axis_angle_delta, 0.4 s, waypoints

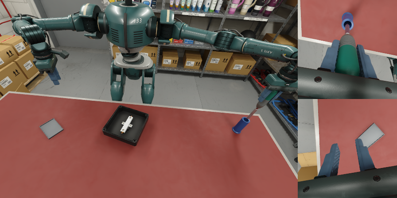R 410 -290 257, 0 -1 -100, 94 35 0, 30. L 424 688 263, 0 0 -100, -1 -100 0, 30. Base. Camera 900 166 677, -70 -2 -71, -7 100 5

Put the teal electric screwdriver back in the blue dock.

right position: 0.0 0.0 0.0
left position: 0.0 0.0 -5.9; rotation: 0.46 -0.43 0.78 0.4; gripper: 0.0
base: 0.0 0.0 0.0
